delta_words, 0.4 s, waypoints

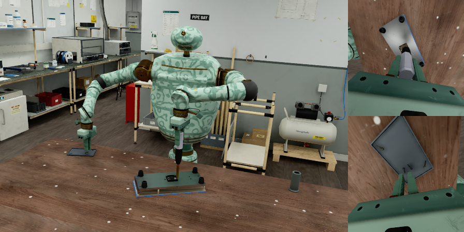R -448 715 1666, 0 100 0, 40 0 92, 11. L 51 520 1339, 1 100 0, -44 0 -90, 29. Base. Camera 1515, 2 29 96, 100 -5 0

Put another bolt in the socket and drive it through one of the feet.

R right 0 L down 4 tipaway 0 close 10 B500500500
